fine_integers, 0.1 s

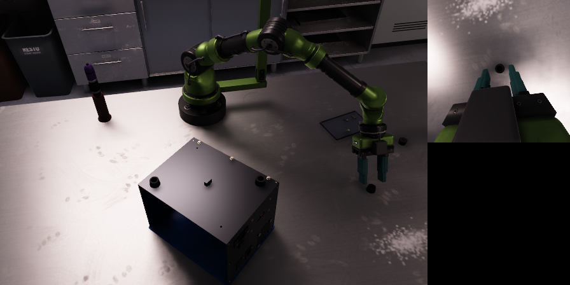R 428 433 798, 50 0 -87, -1 -100 0, 44. Camera 1039 -63 1587, -72 7 -69, 13 99 -4
42835,43328,79773,30315,-71,8133,4354

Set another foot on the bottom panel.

42971,43243,78698,30322,-51,8136,4354
